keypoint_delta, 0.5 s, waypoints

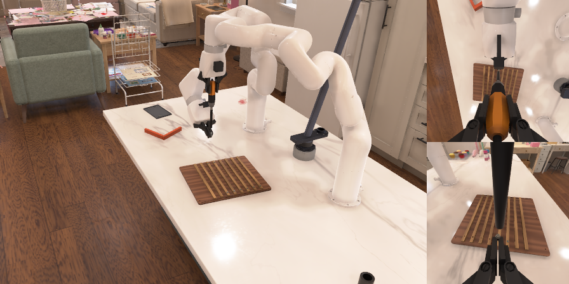R -1 846 1597, 40 51 -76, -89 0 -46, 2. L 10 626 1574, -2 100 1, 89 1 46, 27. Camera 1740, 1 49 87, 100 -2 0

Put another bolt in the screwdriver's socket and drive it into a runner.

R500500500496500498504500502 L501516502477500489523501512
